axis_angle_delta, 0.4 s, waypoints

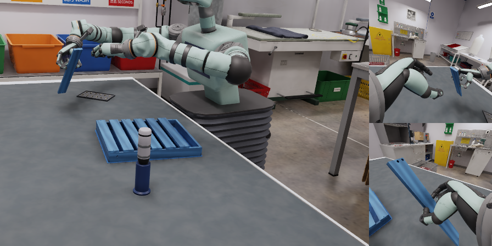R 674 -22 190, -13 64 -76, 98 18 -2, 17, tips 14 18 91, 14 58 92, 5 37 53. L 610 152 279, 10 -86 -50, -99 -4 -13, 29, tips 13 -11 105, 13 -67 106, 5 -37 62. Base. Camera 1020 1501 567, -46 -82 -35, -88 46 9

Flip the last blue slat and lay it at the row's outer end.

right position: 0.0 0.9 7.3; rotation: 0.98 0.21 0.07 25.7; gripper: 0.2; thumb: 0.0 0.6 -0.2; index: 0.1 -0.7 -0.2; middle: 0.0 0.0 0.0
left position: 2.7 -3.8 1.9; rotation: -0.94 0.08 0.32 24.6; gripper: 2.9; thumb: 0.0 0.0 0.0; middle: 0.0 0.0 0.0
base: 0.0 0.0 0.0
